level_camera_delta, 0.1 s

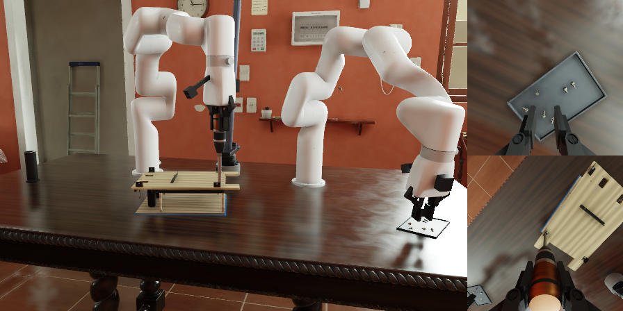R -38 115 1074, -1 100 -1, -57 0 82, 34. L 499 333 962, -4 99 17, 98 0 21, 26. Camera 386, 0 19 98, 100 -1 0

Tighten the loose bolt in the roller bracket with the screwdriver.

R500505500500500500490
